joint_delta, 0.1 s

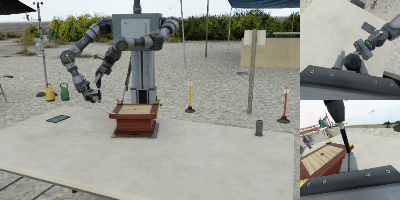R joints 47 39 -114 82 45 3 -116, 561 -159 199, 70 70 -16, 71 -71 0, 2. L joints 75 -5 -80 58 -61 0 57, 569 -162 333, 0 -58 -81, -100 0 0, 31. Torso joints 933. Base. Camera 2355 507 698, -95 -18 -26, -18 98 -2

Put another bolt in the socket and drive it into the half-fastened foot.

R500501500502502500499498 L500500499501500497501469
